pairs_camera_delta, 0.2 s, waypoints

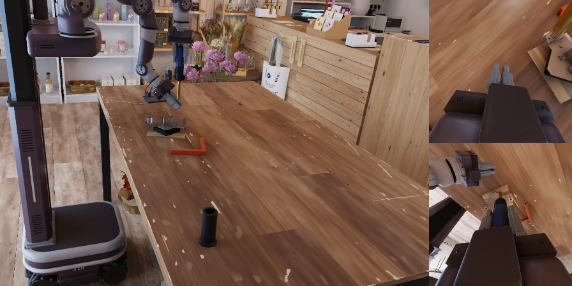R -142 -345 1671, -7 90 42, 99 13 -11, 34. L -167 -172 1843, 67 74 12, -49 55 -68, 8. Base. Camera 1426, 7 -91 -40

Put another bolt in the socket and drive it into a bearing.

R: position x=+16 y=-32 z=+23 rotation rx=+0.3 ry=+0.1 rz=-0.1 grip=-10 | L: position x=-13 y=-28 z=+51 rotation rx=+10.2 ry=+0.4 rz=+2.2 grip=+1 | base forward=+0 left=+0 turn_left=+0.0
